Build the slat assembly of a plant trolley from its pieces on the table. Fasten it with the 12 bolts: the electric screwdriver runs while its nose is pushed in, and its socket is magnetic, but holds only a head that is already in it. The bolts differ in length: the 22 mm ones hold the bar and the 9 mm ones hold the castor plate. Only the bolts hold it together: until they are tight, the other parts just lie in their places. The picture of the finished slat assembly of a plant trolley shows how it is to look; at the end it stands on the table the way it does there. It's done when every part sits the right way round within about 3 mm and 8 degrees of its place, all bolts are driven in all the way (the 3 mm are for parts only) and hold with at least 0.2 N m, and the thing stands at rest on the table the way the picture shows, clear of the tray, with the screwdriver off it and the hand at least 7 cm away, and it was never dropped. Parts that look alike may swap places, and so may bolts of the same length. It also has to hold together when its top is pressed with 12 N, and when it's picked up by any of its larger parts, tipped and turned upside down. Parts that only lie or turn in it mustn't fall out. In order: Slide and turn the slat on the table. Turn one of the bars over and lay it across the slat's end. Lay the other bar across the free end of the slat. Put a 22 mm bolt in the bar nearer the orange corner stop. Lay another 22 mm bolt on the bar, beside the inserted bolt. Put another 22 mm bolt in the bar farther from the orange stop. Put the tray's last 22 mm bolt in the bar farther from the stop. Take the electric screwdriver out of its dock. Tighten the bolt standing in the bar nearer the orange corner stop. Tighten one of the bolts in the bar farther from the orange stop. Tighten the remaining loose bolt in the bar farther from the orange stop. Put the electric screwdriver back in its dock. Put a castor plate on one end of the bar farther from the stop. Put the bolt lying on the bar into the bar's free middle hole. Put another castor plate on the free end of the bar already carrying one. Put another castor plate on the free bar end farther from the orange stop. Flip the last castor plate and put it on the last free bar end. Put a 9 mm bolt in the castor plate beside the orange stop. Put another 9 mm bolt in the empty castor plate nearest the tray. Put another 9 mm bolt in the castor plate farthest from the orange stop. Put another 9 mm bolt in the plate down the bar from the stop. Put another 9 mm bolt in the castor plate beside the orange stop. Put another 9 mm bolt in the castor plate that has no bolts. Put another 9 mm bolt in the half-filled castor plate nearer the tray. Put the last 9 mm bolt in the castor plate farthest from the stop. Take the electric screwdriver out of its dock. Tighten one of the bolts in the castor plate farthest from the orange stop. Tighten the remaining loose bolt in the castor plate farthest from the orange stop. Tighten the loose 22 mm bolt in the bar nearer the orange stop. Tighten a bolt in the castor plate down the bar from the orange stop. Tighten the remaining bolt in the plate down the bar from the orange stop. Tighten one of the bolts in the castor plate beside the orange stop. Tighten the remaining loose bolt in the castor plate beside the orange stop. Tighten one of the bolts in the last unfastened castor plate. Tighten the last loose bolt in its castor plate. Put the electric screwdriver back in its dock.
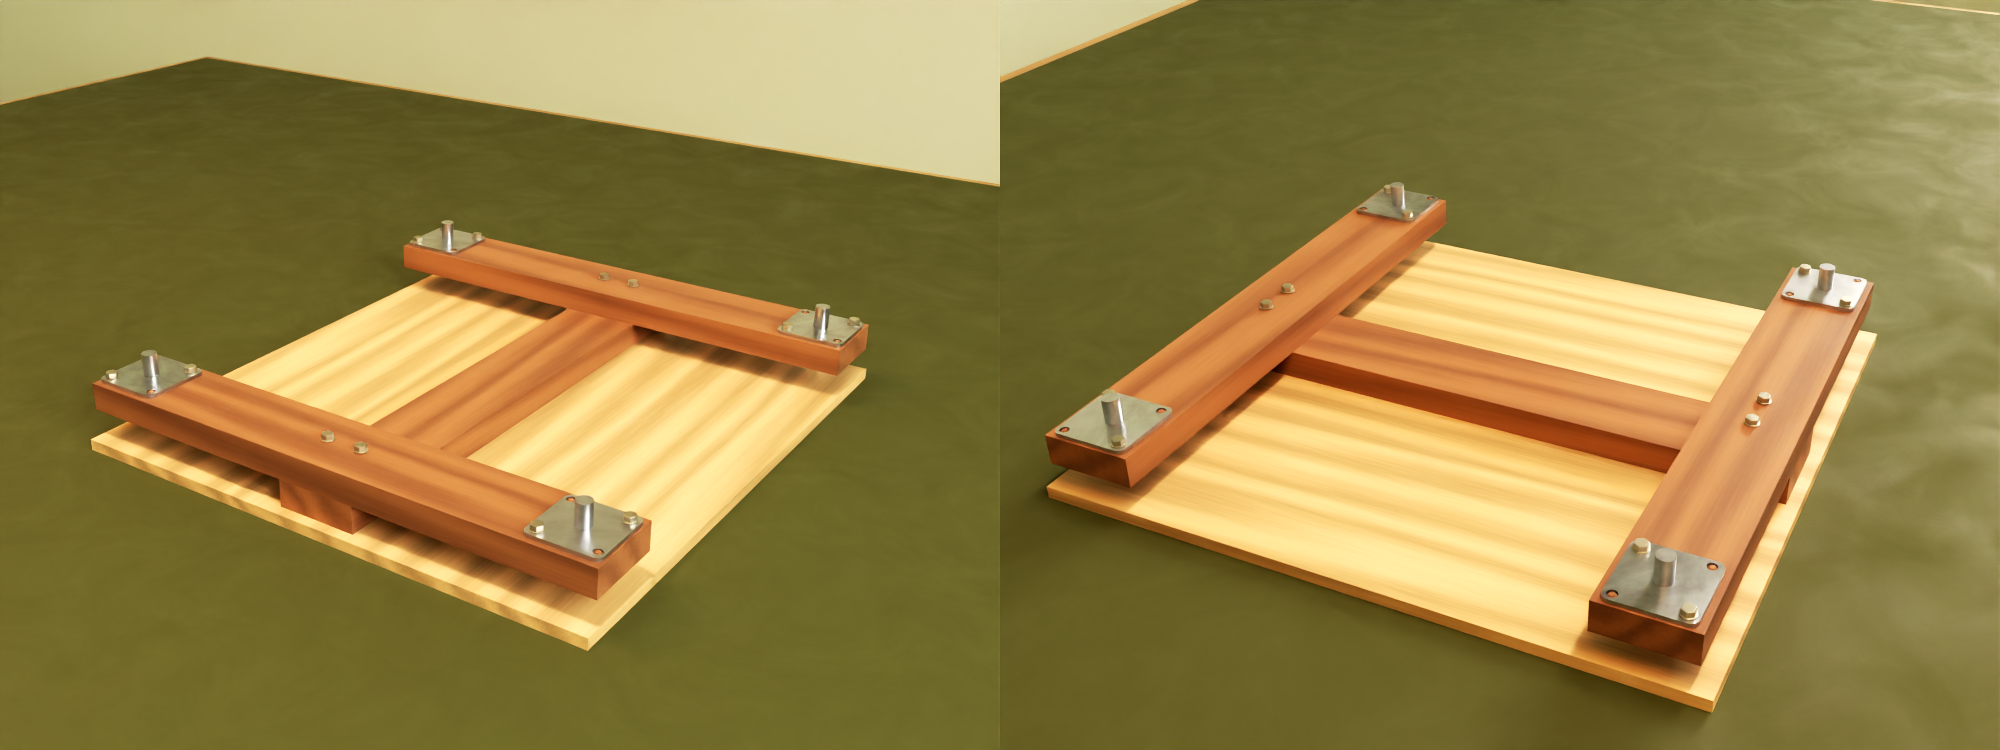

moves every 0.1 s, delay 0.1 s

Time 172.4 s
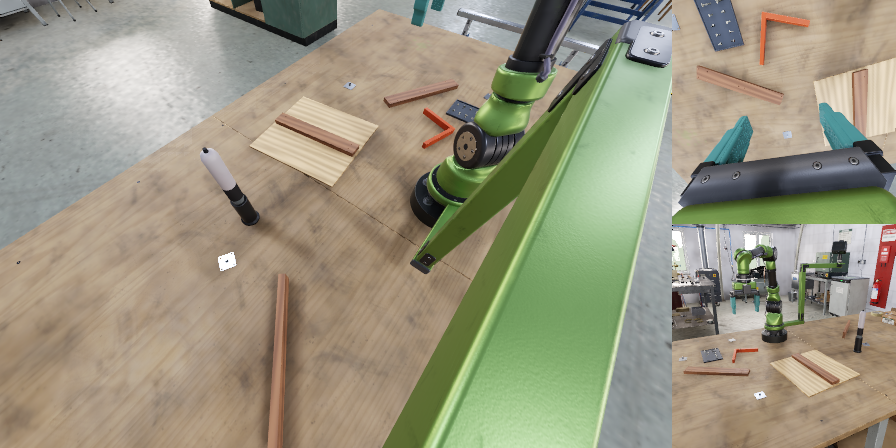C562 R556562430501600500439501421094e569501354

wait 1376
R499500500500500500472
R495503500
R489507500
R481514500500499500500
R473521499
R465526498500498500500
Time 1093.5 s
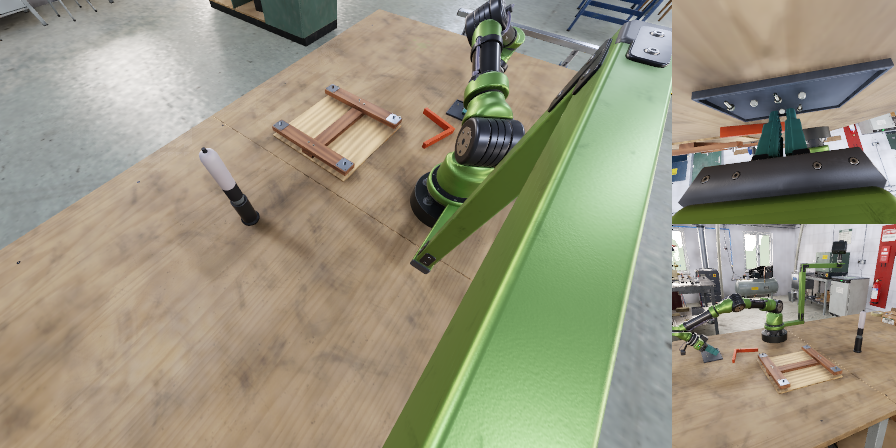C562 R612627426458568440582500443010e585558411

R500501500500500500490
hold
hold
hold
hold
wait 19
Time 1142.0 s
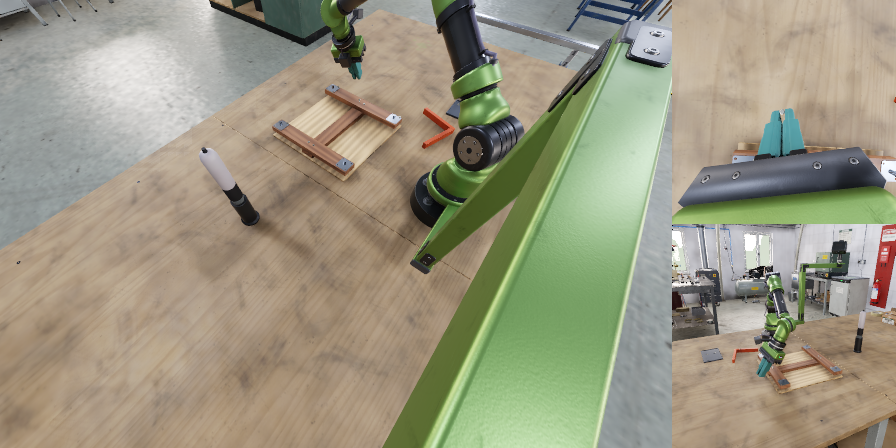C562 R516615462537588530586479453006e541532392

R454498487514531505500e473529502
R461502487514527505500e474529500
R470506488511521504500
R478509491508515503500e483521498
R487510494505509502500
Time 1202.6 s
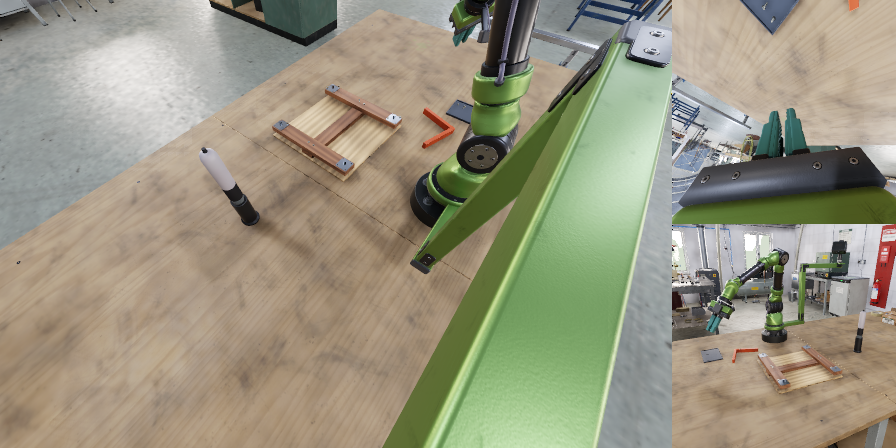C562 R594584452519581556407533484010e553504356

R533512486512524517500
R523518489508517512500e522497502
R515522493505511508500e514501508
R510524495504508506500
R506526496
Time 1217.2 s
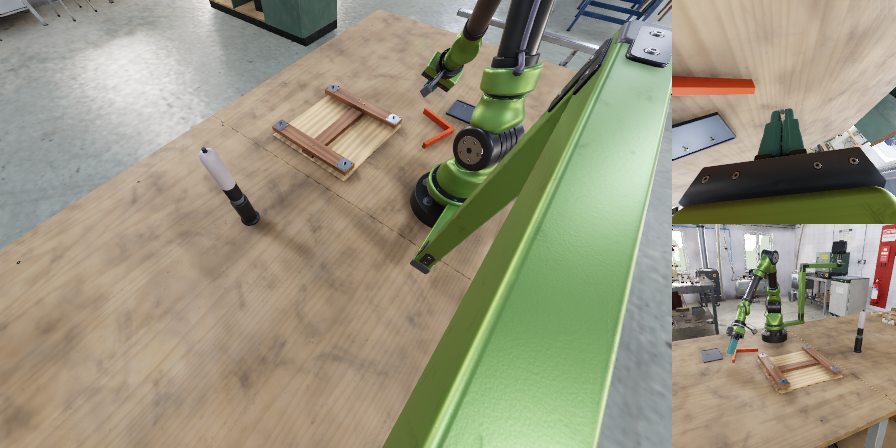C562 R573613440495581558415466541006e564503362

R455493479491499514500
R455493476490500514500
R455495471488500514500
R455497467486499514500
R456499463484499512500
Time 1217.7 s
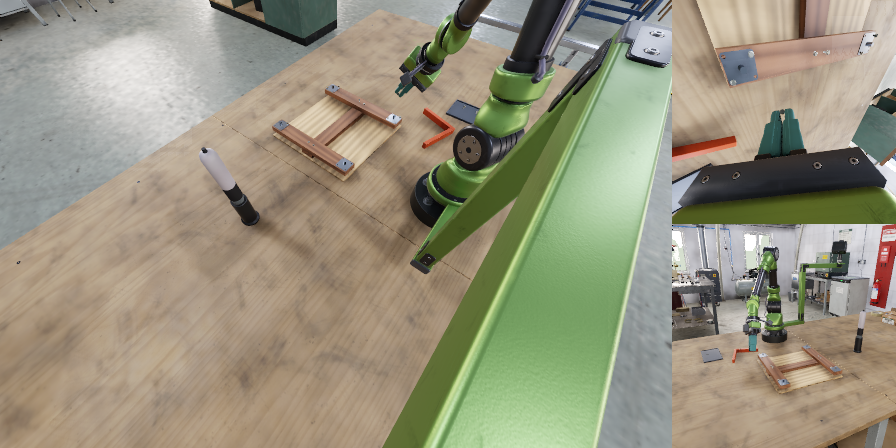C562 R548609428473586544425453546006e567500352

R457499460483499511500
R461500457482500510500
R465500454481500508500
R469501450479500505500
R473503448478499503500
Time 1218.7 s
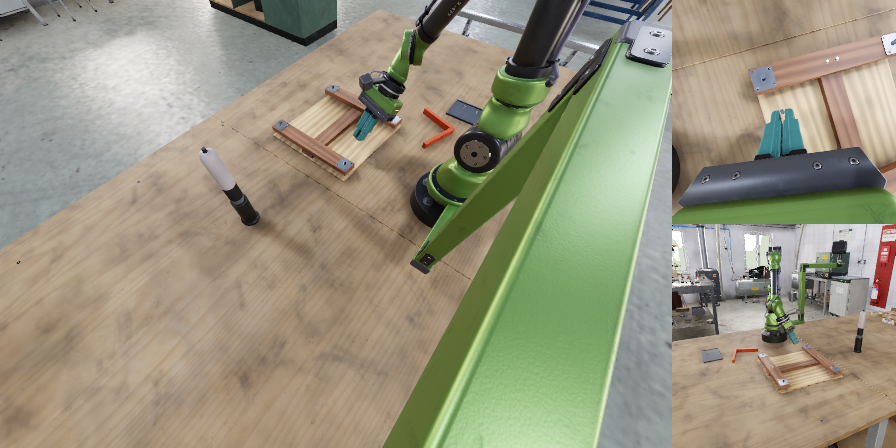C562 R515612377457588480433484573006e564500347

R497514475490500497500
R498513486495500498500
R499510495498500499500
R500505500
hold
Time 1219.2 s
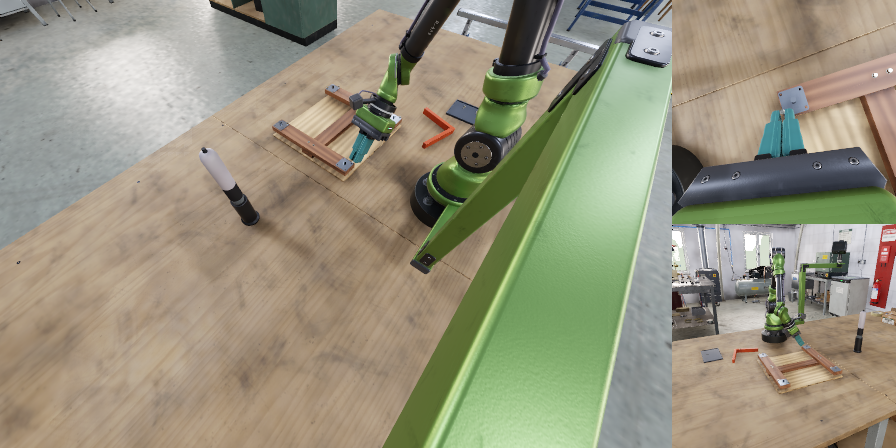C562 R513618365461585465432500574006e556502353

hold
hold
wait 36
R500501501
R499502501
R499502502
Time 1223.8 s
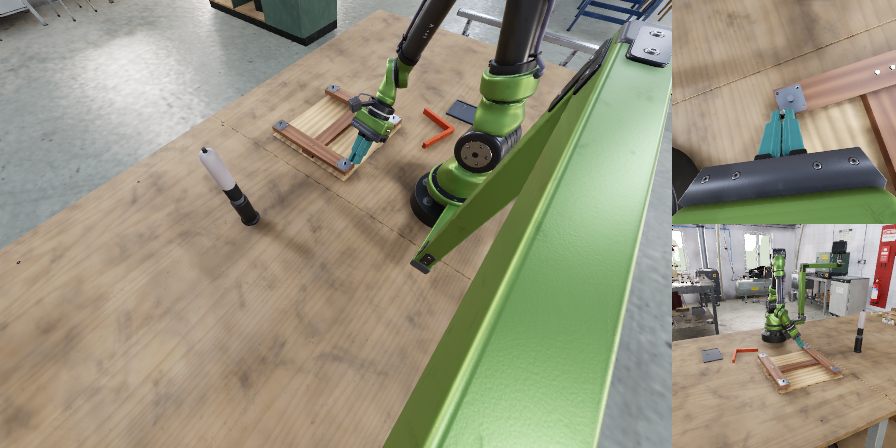C562 R512620366461585465433500574006e554503355

R500502499
R501502500
hold
R500502501
hold
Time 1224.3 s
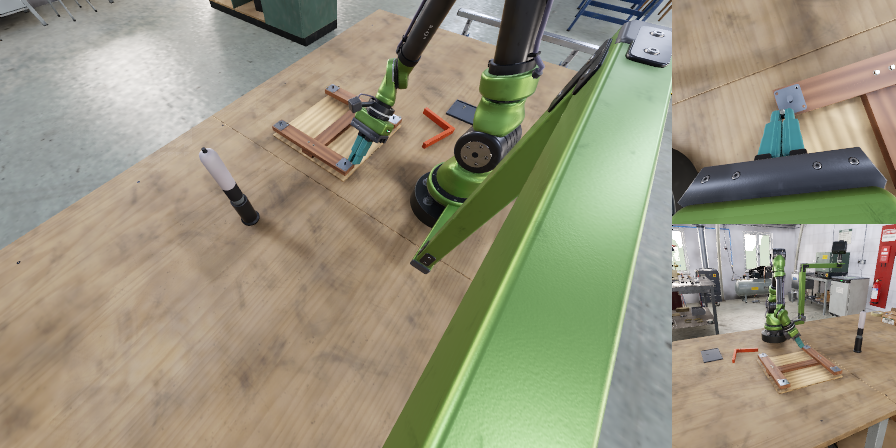C562 R512621366461585465433500574006e554503356

R499503501
R500503500
R500503499
hold
R500501499
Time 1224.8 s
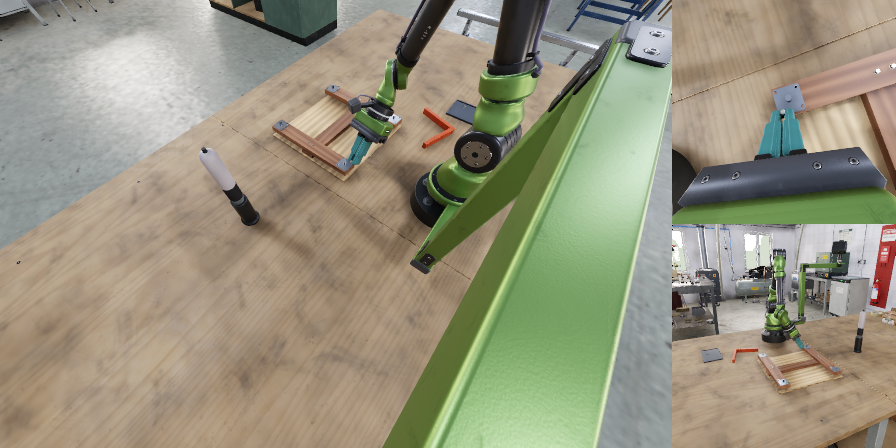C562 R512621366461585465433500574006e554503356

hold
hold
hold
hold
hold
hold
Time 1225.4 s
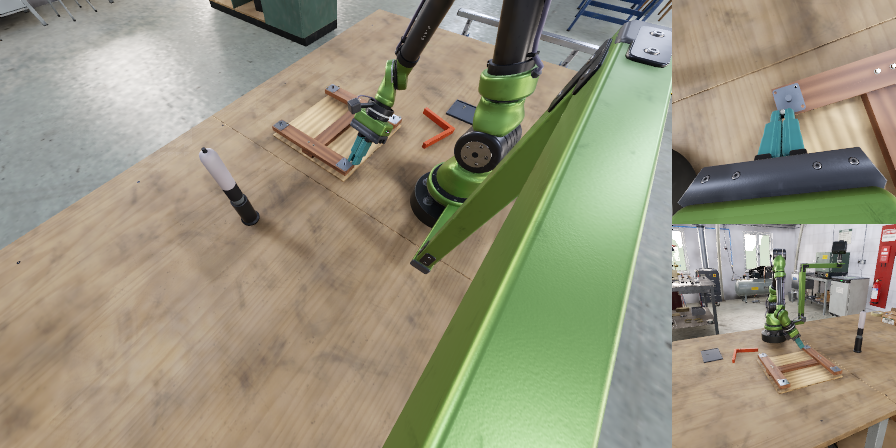C562 R512621366461585465433500574006e554503356

hold
hold
hold
hold
hold
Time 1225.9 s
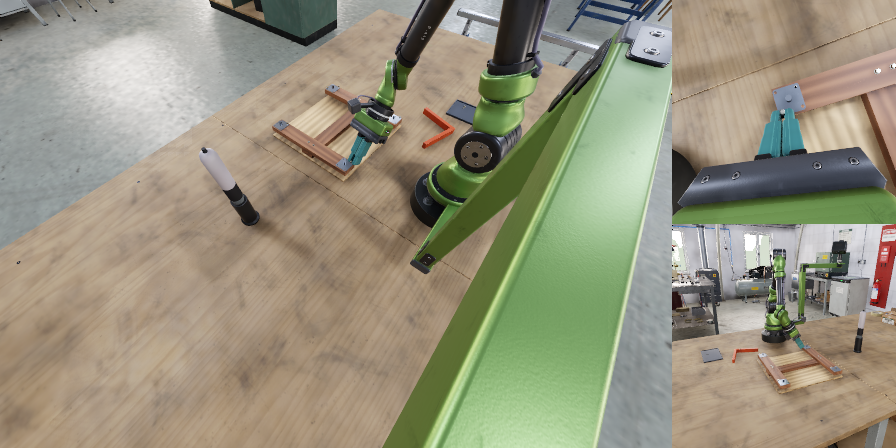C562 R512621366461585465433500574006e554503356

hold
hold
hold
hold
hold
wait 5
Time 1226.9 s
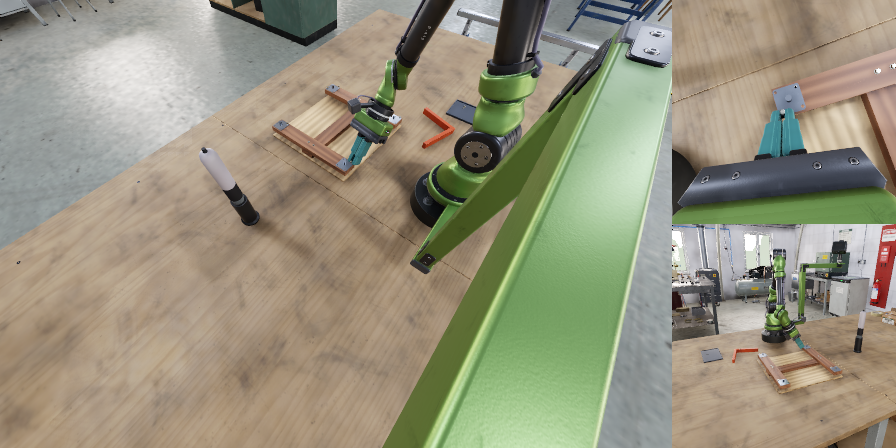C562 R512621366461585465433500574006e554503356

hold
hold
hold
hold
hold
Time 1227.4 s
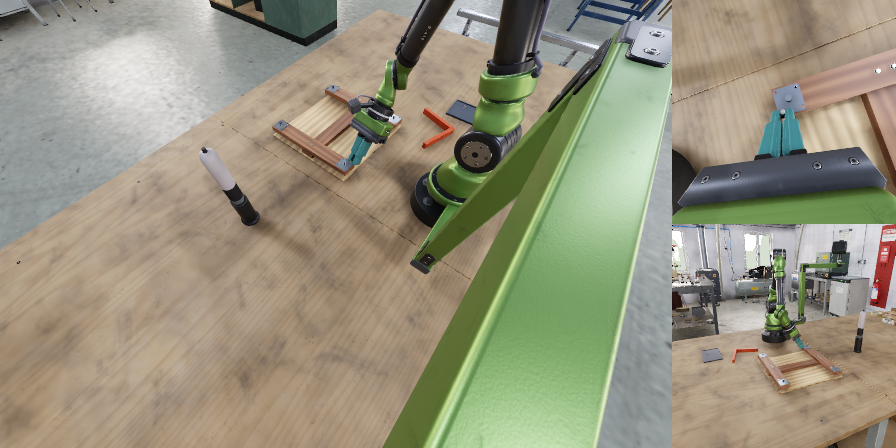C562 R512621366461585465433500574006e554503356

hold
hold
hold
hold
hold
hold
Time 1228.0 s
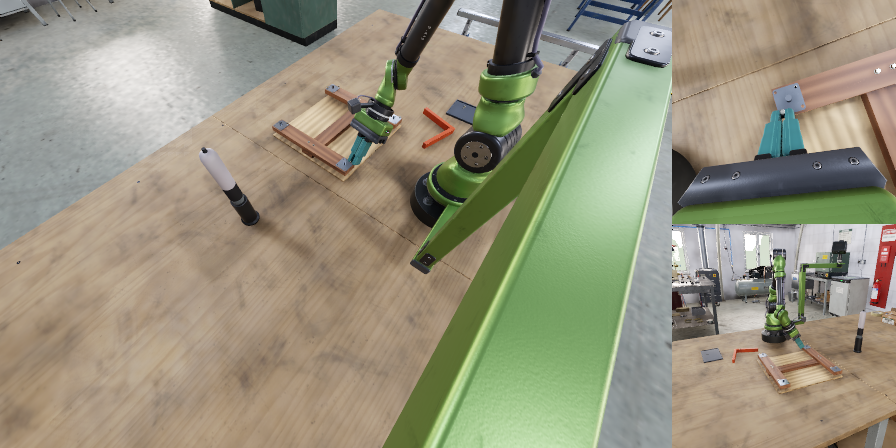C562 R512621366461585465433500574006e554503356

hold
hold
hold
hold
hold
hold
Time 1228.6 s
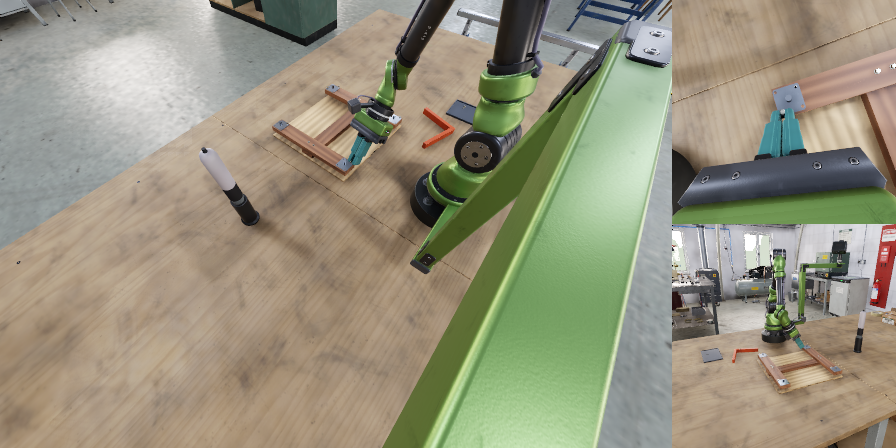C562 R512621366461585465433500574006e554503356

hold
hold
hold
hold
hold
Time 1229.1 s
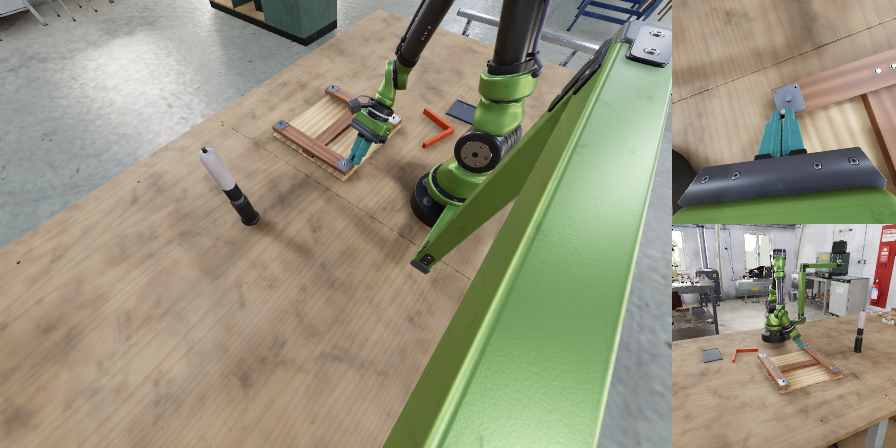C562 R512621366461585465433500574006e554503356

hold
hold
hold
hold
hold
hold
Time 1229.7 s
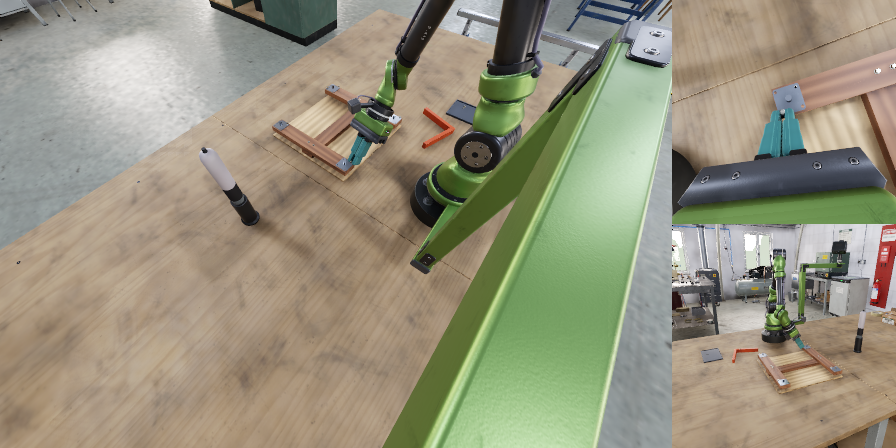C562 R512621366461585465433500574006e554503356

hold
hold
hold
hold
hold
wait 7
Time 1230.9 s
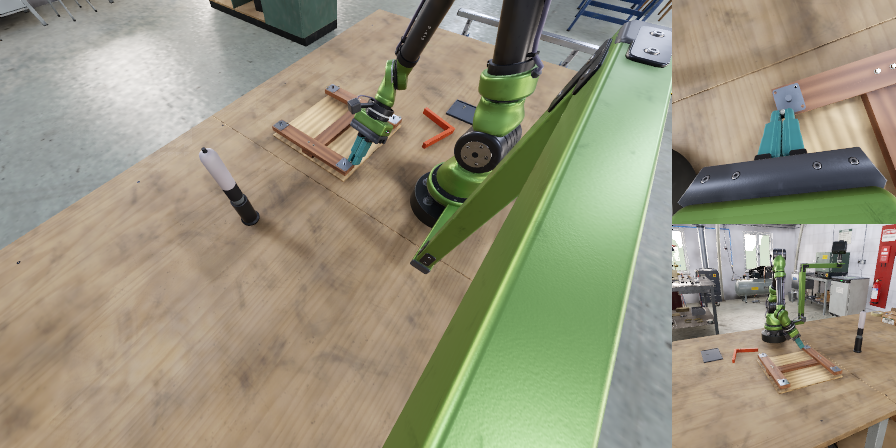C562 R512621366461585465433500574006e554503356

hold
hold
hold
hold
hold
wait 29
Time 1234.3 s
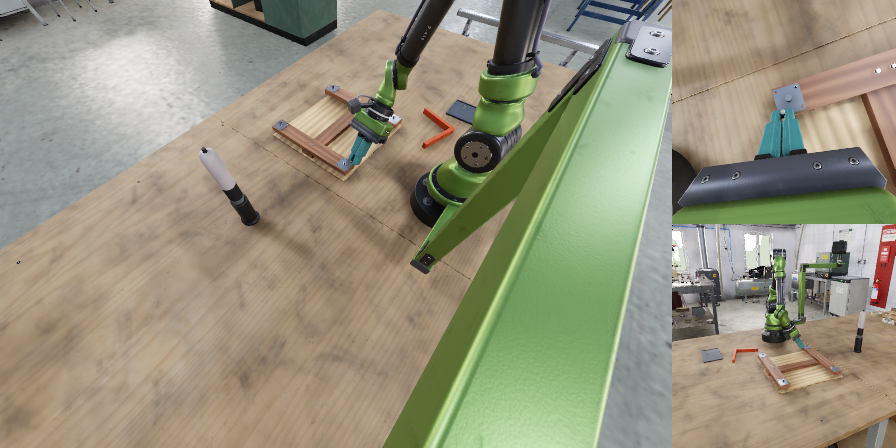C562 R512621366461585465433500574006e554503356

hold
hold
hold
hold
hold
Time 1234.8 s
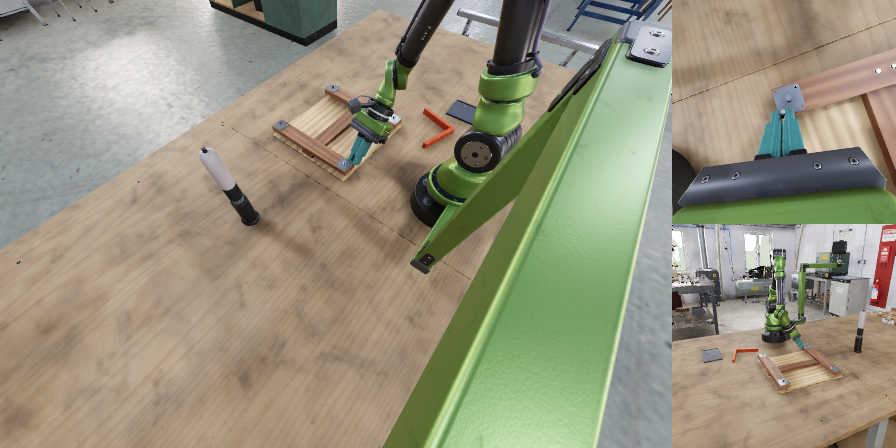C562 R512621366461585465433500574006e554503356

hold
hold
hold
hold
hold
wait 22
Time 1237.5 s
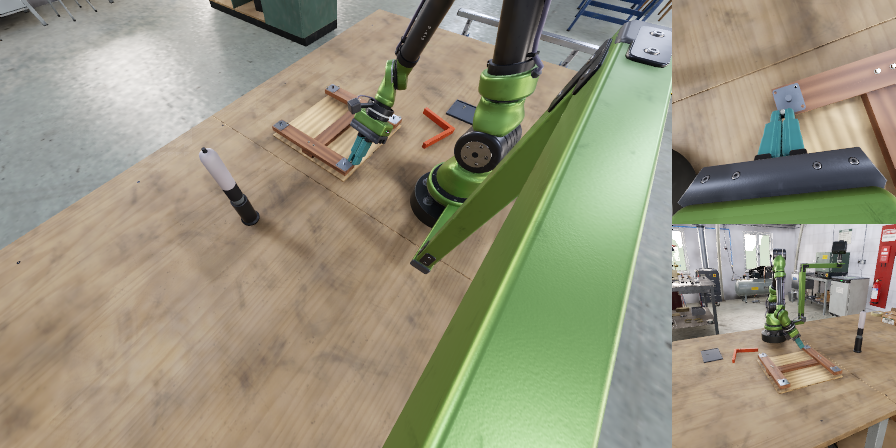C562 R512621366461585465433500574006e554503356

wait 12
R500501499500500500514
R500501499500500500504
R500499500
R500496500
R500491504500503499500
R502486511499507497500
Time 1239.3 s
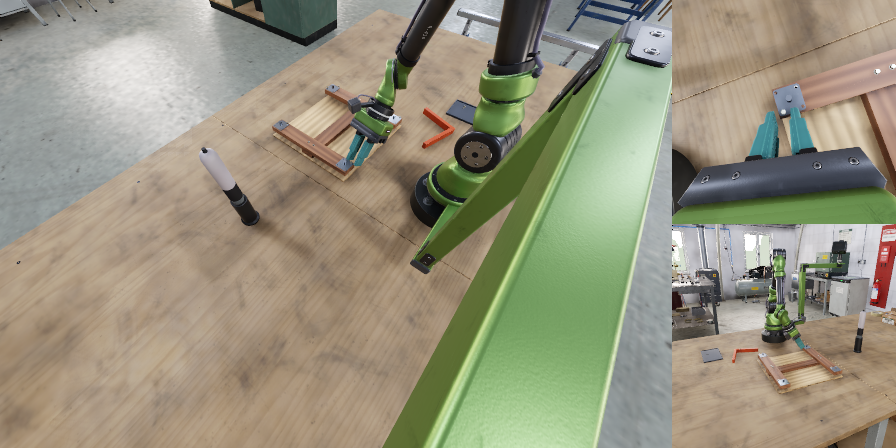C562 R512621366461585465433500574019e554503355

R505484521498513495500
R508485531497520493500
R512487539497526490500
R517488545496530489500
R522490547496532489500
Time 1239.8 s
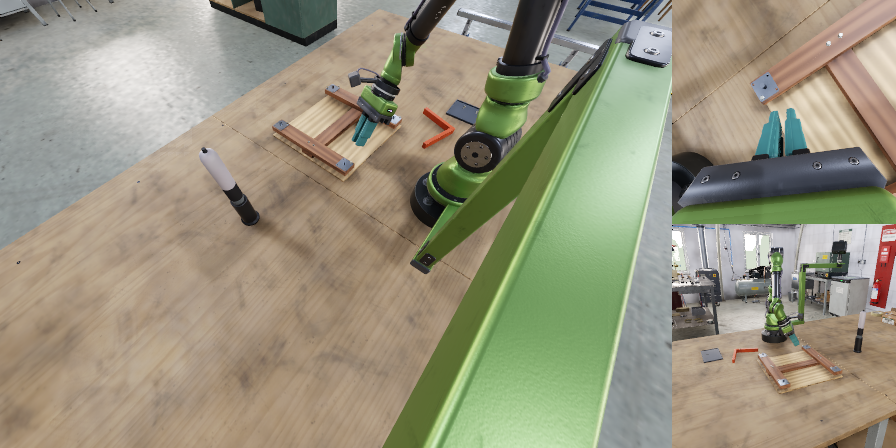C562 R516613379462588473458509590010e559501352

R526493546495532490500
R529495544495531490500
R531496541495531490500
R533497539495531491500
R535498536495531492500
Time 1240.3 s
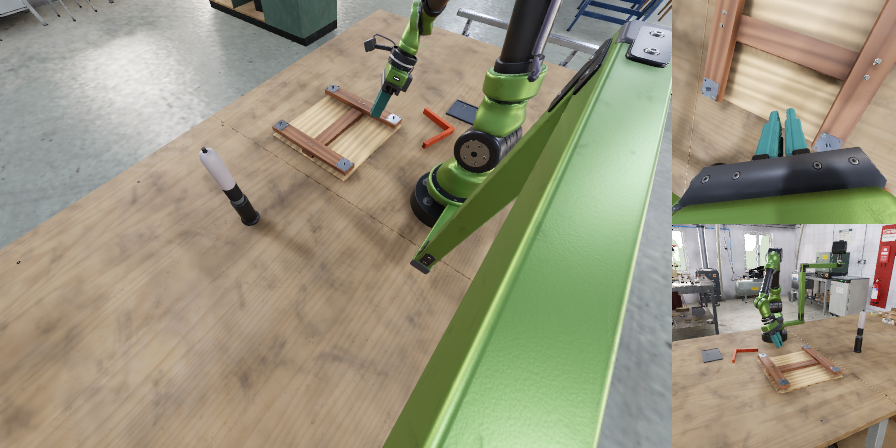C562 R530609404468594486519520596010e559502356

R538499533495530492500
R541501531495529492500
R543502529495529493500
R545504526494529493500
R546505522494528493500
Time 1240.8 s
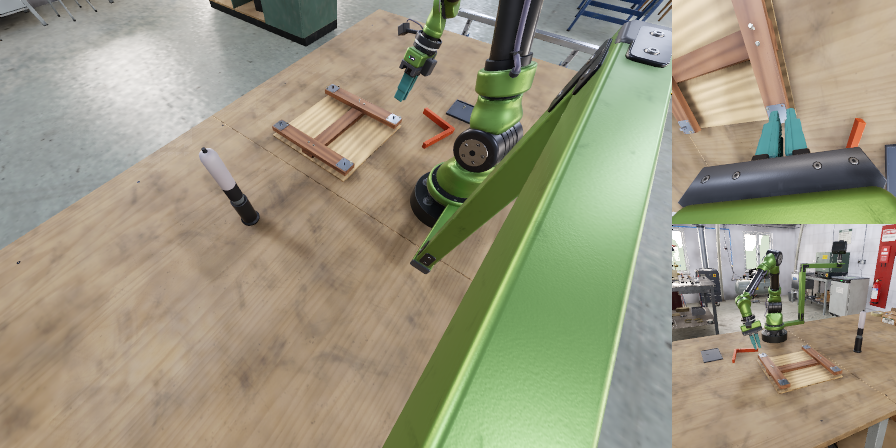C562 R552609422476597493571522567010e556506365

R547506519495527493500
R548506516495527494500
R549507513495526494500
R550509510495526494500
R550509507495526495500
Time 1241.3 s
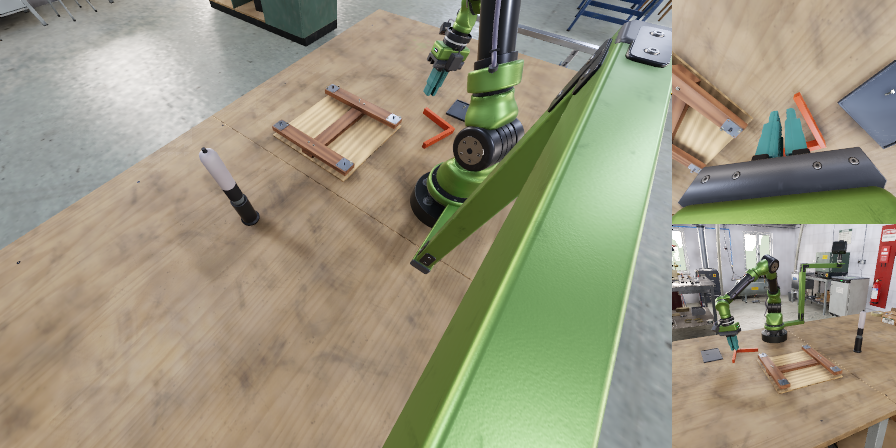C562 R578612432484598493597517520010e555513379

R551509504495525495500
R551510501495525495500
R550511498495524495500
R548512496495523495500
R543511495495521496500
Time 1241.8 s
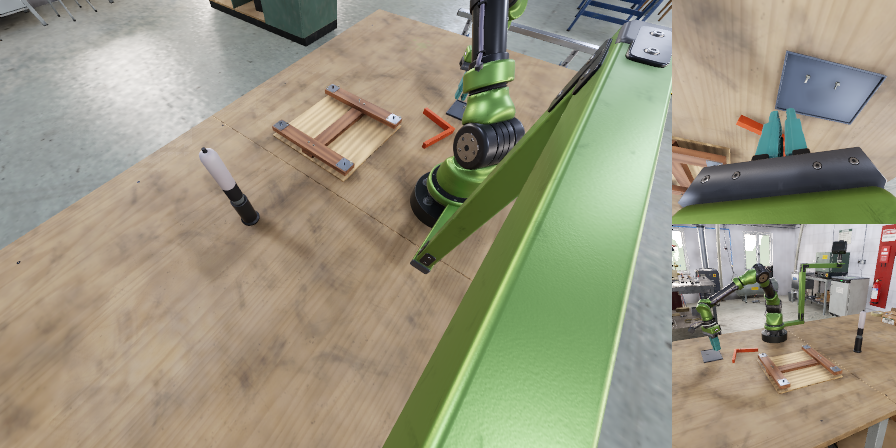C562 R606617433489599489595507471010e562524393

R535510495496517497500
R525509495498512498500
R515507497499507498500
R508505498499503499500
hold
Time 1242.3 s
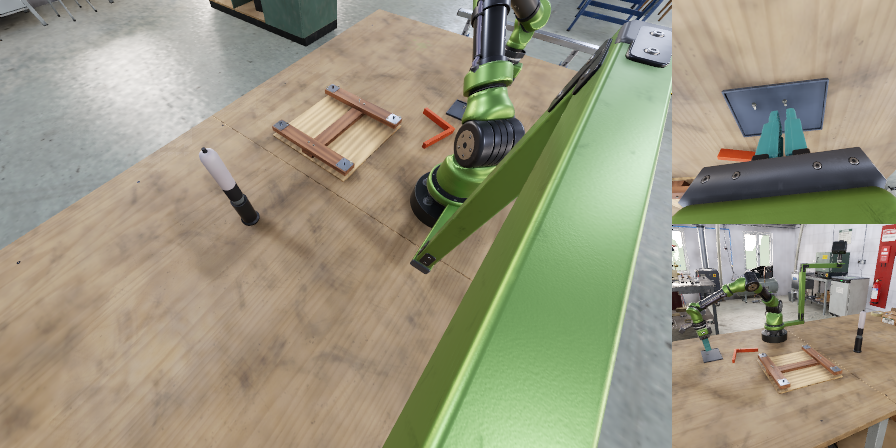C562 R623622431490598485583500445010e569533401

hold
hold
hold
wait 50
R500503500500499500500
R499508500500498500500
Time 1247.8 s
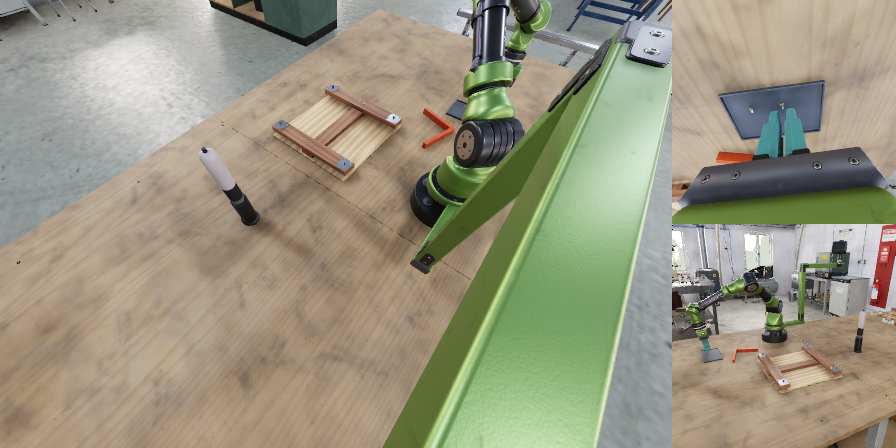C562 R623623431491598485583500444010e570533401

R499511500500498500500
R499512499501498500500
R500510499
R500507499
hold
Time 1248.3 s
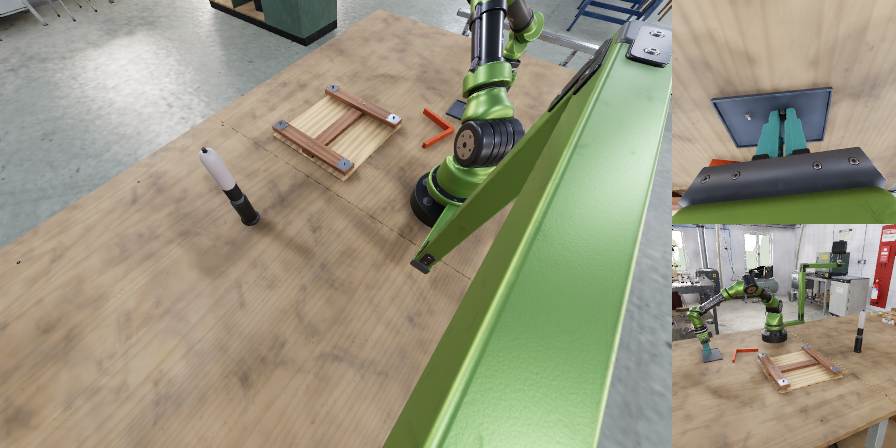C562 R623629430491599485585500447010e570535402

R500501500
R500501500500500500490
hold
hold
hold
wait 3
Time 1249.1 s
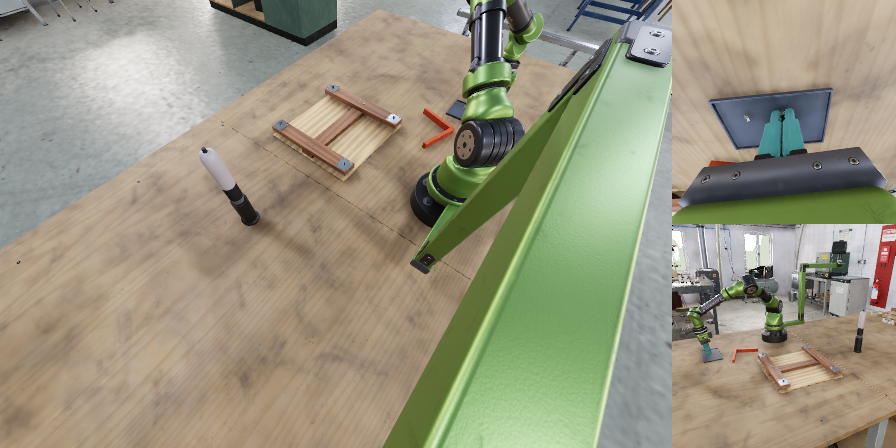C562 R623629430491599486585500447006e570536403

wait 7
R500499500500498500500
R500497500500496500500
R501494500501491500500
R501493500501484500500
R502495500502476500500e504488492
R503497501502468499500
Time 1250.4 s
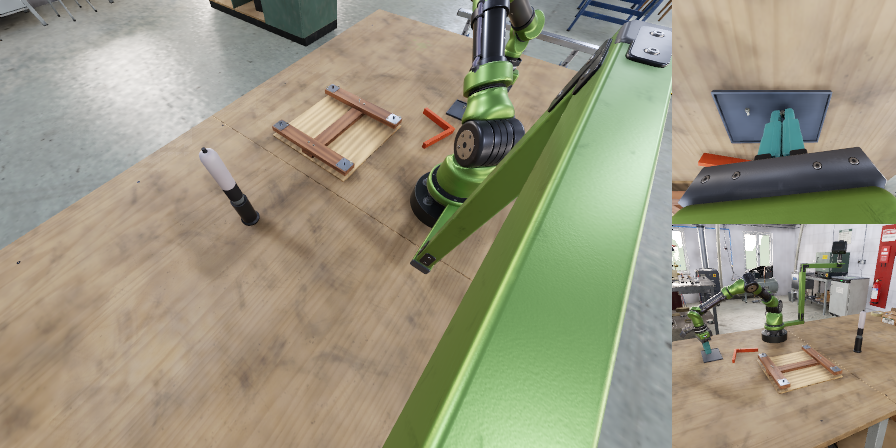C562 R623627430493599485592501460006e570534401

R504498501502464499500
R504499501501462499500
R504500501500461499500
R503500501499461499500
R503501500499465499500
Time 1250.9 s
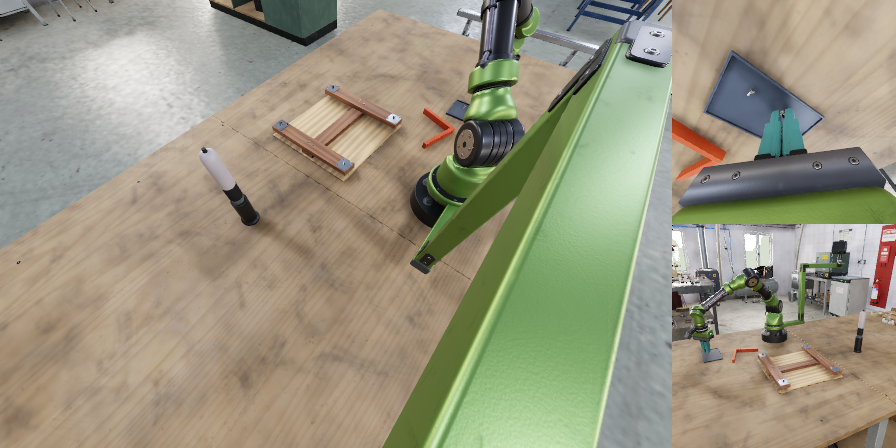C562 R625626431504599487596500527006e572528397

R503502500498469499500
R502504501498477499500
R501505501499485500500
R501505500500492500500
R500505500500497500500
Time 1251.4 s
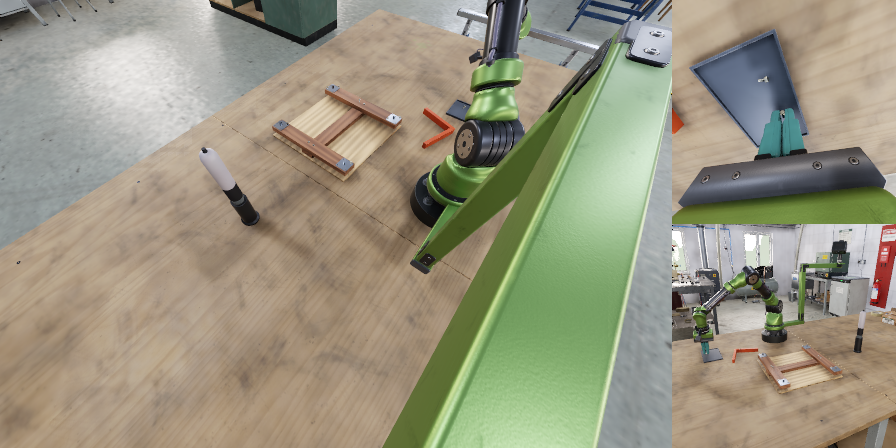C562 R627628431512599488571500571006e573526395

hold
hold
hold
R500500499
hold
hold
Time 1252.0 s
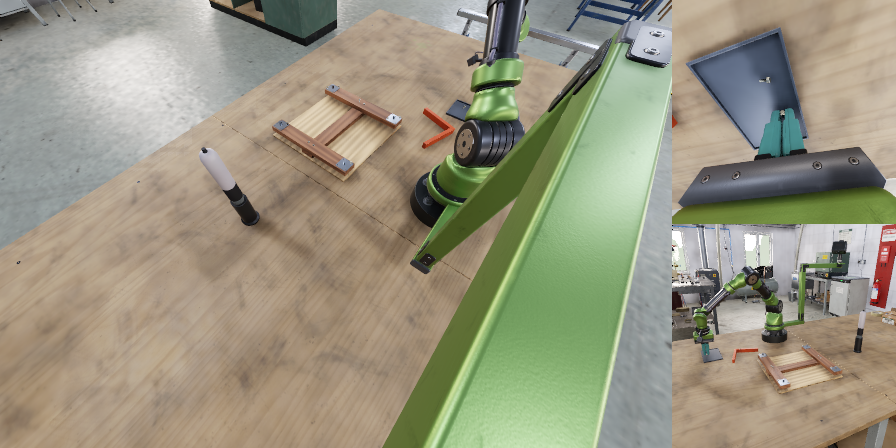C562 R627629431512599488569500572006e574526396

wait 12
R500500500500500500515
R500500500500500500504
R500498500
R500495500499500499500
R500490500497500497500
R500484500493500493500
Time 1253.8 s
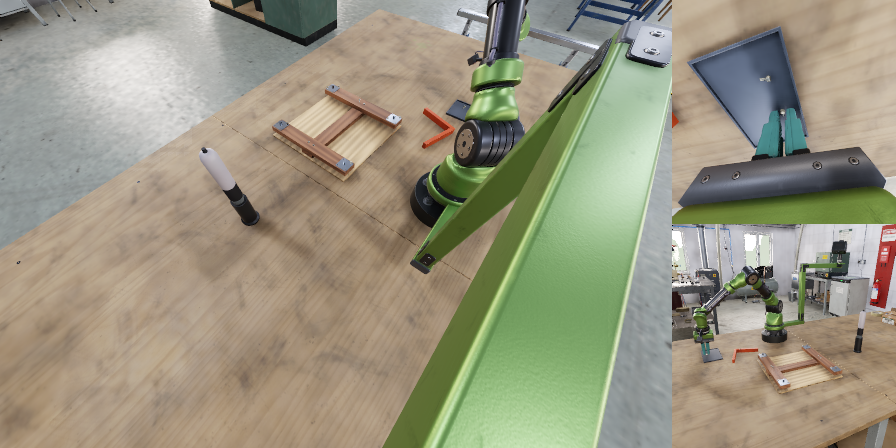C562 R627628431513598488569500572010e573526395

R500481500488500488500
R499480501483500483500
R499481501481500480500
R499486501482500481500
R500492501486500485500
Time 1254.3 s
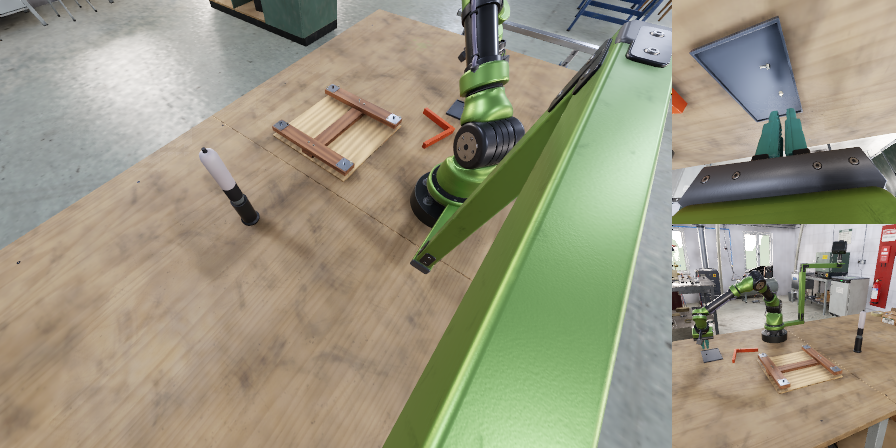C562 R626618431536587465569500572010e560533399

R500498501492500491500
R500501500496500496500
hold
hold
hold
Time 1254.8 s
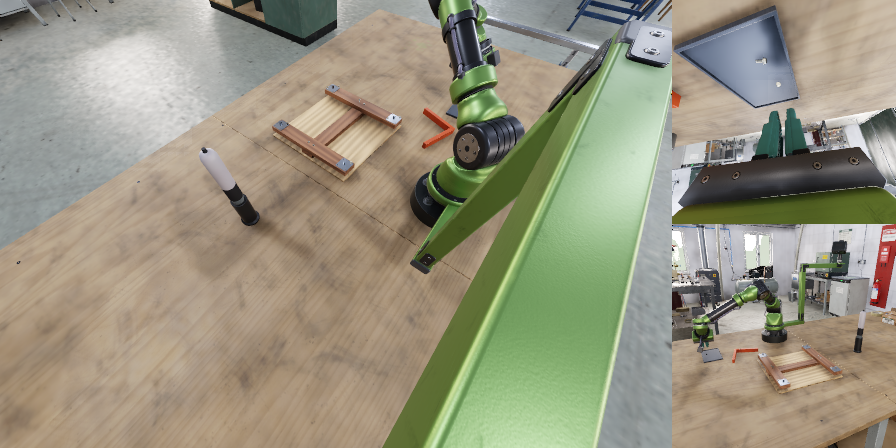C562 R626616431549574454569500572010e554541403

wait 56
R500501500
R500506500498500498500
R500512499496500496500
R500518499494500495500
R499520500493499495500
R499517500495500496500
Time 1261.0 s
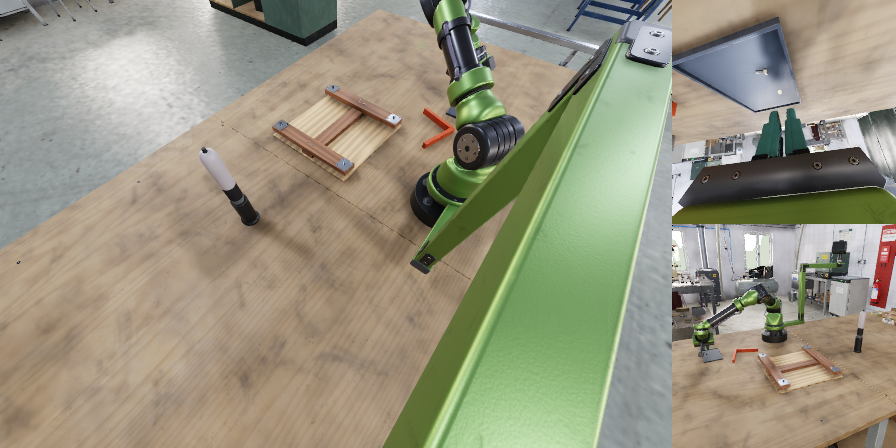C562 R626621431552569450569501572010e553547406

R499513500497500497500
R500508500
R500505501
hold
hold
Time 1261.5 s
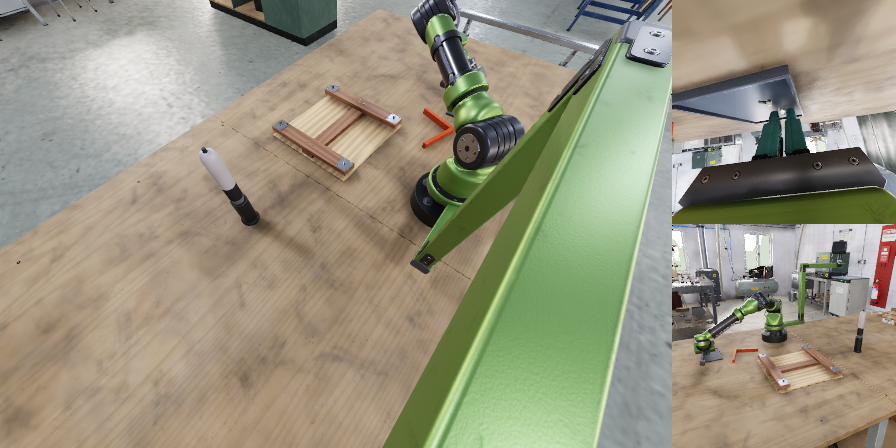C562 R626627432556563446569501573010e553554408

R500502499500500501490
hold
hold
hold
hold
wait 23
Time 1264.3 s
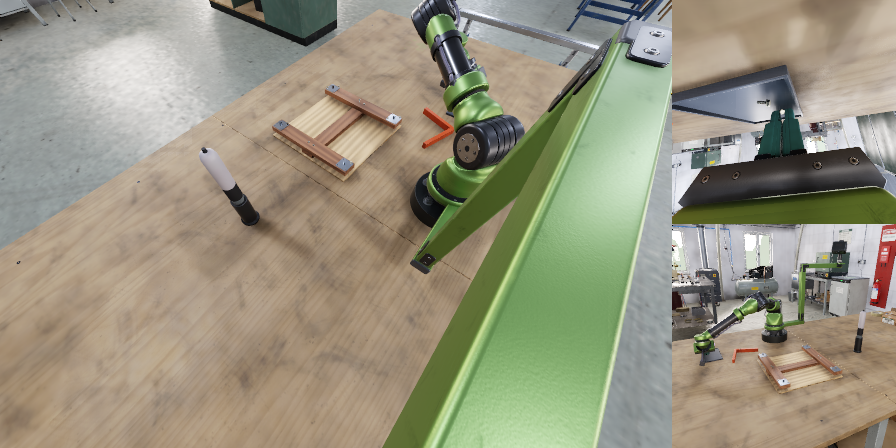C562 R626627432556563446569502573006e553554408

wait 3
R499499499
R497495499
R493490502499496502500
R486488505497491505500
R475488507494485508500
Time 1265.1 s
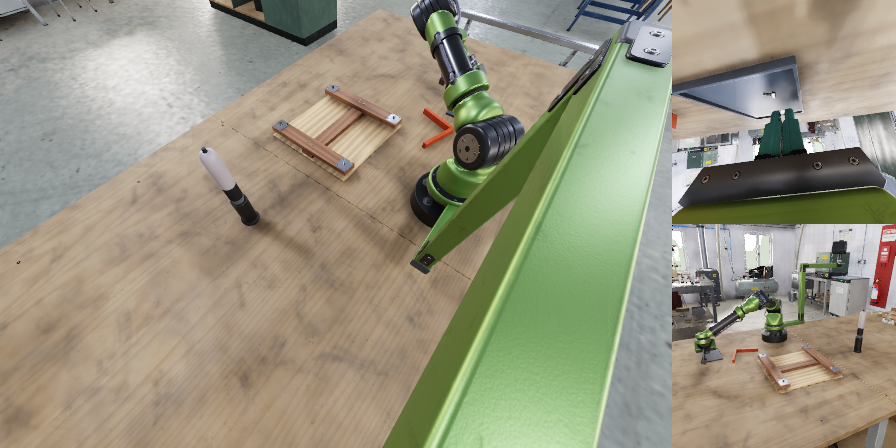C562 R624624432556564448565504576006e552552407

R464490508491480510500
R456493508489475512500e481478482
R452496508488472513500
R450498506487471512500
R450498504486471512500
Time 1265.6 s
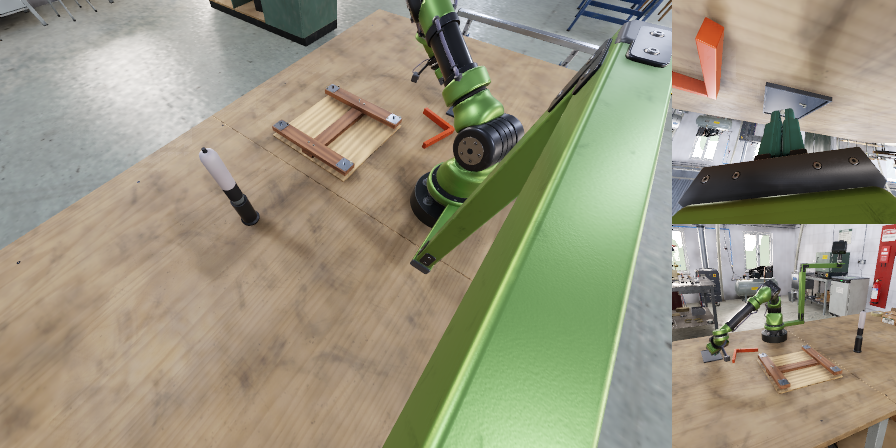C562 R602620436562568462523530592006e542541398

R451498501485471511500
R451498498485470510500
R451497495485470510500
R451497493485470509500
R453497491485470508500
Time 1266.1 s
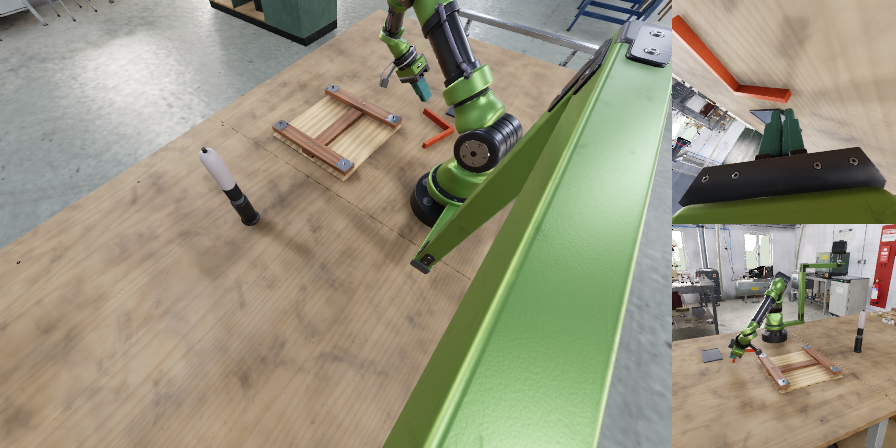C562 R575619436566573479464554576006e534531387

R455497489484469507500
R456498487484469506500
R457499485484469506500
R458499482484469505500
R458499480484468504500
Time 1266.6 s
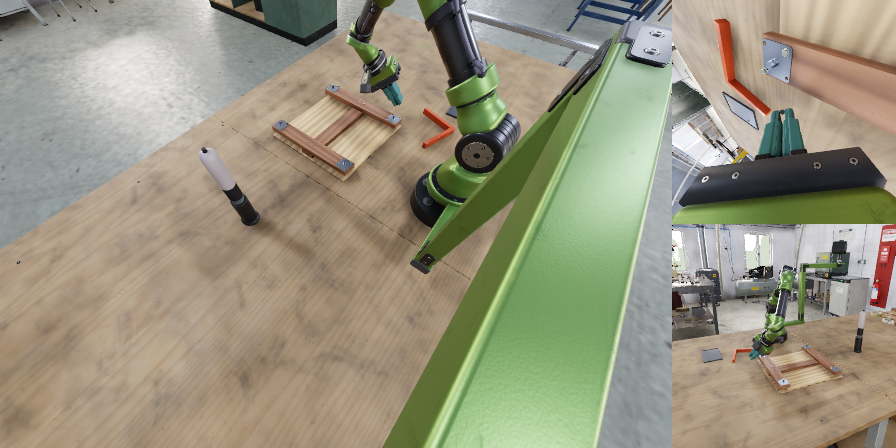C562 R550617429564577496426563523006e531524376

R459498479484468503500
R461498476484468503500
R464498473485468502500
R466498471485467501500
R468497470484467500500
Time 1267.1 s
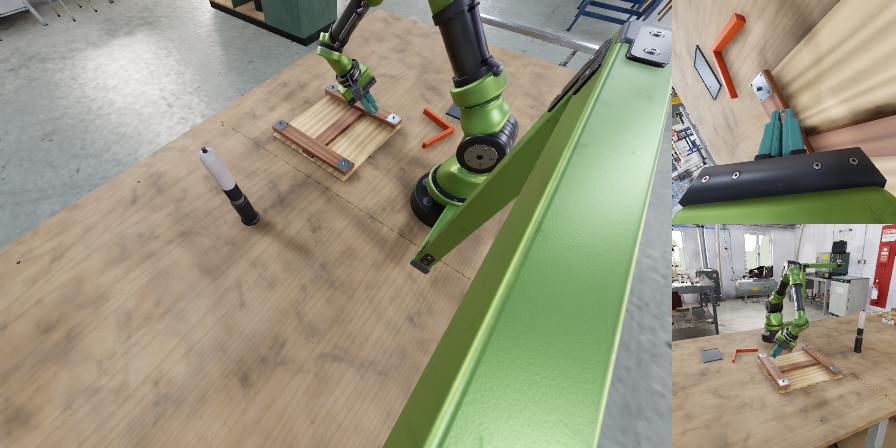C562 R528616415558581511429557458006e530518365

R469497469485467500500
R471497468485467500500
R474497466485467499500
R477497465486466498500
R479498465486466497500
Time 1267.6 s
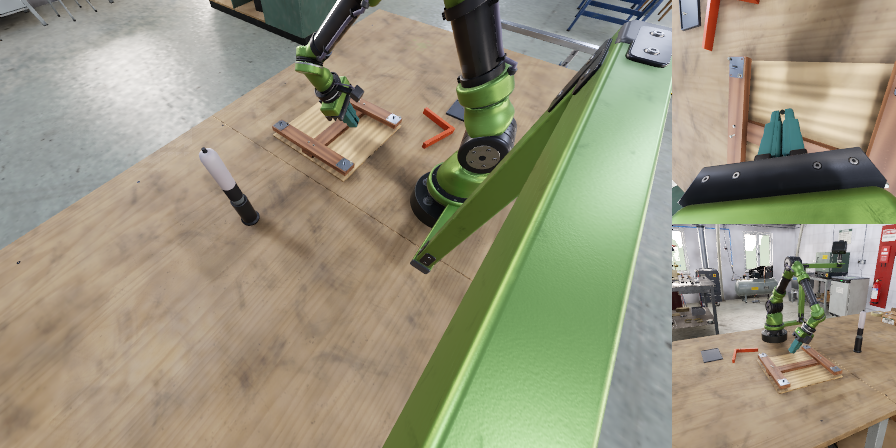C562 R512615397549585522474538411006e532513357

R481499464486466496500
R483499463487466496500
R486499462487466496500
R487498461487465495500
R489500462489467495500
